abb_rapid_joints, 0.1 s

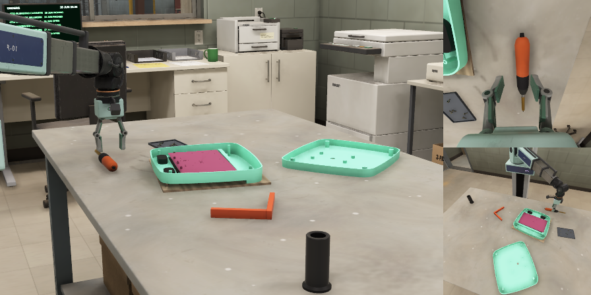R joints -49 80 109 109 0 -80 -40, 489 498 60, 0 1 -100, -100 3 0, 52. Torso joints 675. Base. Camera 56 -1239 473, 40 89 -23, 91 -41 -1
MoveAbsJ [-48.7,80.0,109.2,109.2,-0.4,-79.6,-39.9], vmax, fine, tool0;
g_MoveTo 52.5;
Set_torso [675.0];
Set_base [0.0,0.0,0.0];

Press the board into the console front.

MoveAbsJ [-43.6,80.1,97.5,97.5,-0.4,-79.8,-42.5], vmax, fine, tool0;
g_MoveTo 57.6;
Set_base [0.0,0.1,0.0];
